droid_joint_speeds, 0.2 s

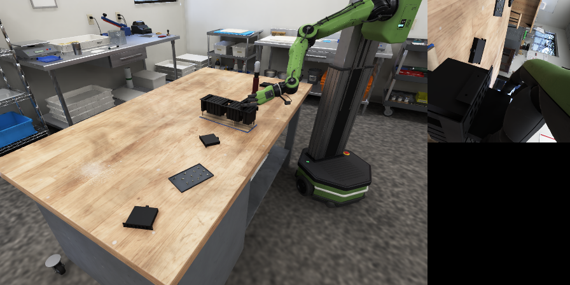R joints -35 68 61 -61 52, 103 -823 137, -73 -56 -40, 61 -79 0, 44, tips 15 7 125, 15 88 125, 6 45 63, -10 43 56. Torso joints 753. Base. Camera 1111 -1306 606, -81 25 -54, 29 96 0

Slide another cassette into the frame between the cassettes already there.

[0.00, 0.00, 0.00, 0.00, 0.00, 0.70, 0.000, 0.000, 0.000, 0.000, 0.000, 0.000, 0.000, 0.000, 0.000, 0.000, 0.000, 0.000, -0.042, 0.000, 0.000, 0.00]
